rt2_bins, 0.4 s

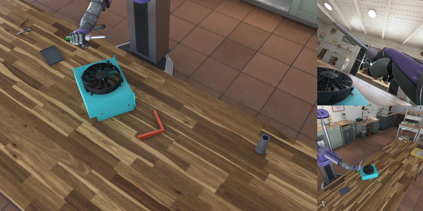R 700 259 243, 68 52 -52, 57 8 82, 0, tips 35 64 102, 19 32 74, 5 29 74, -9 26 68, -20 28 64. Base. Camera 1497 1298 1344, -52 -37 -77, -59 81 0

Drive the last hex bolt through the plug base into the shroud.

0 121 148 137 88 91 153 255 128 128 128 128 128 128 128 128 128 128 128 128 128 128 128 128 128 128
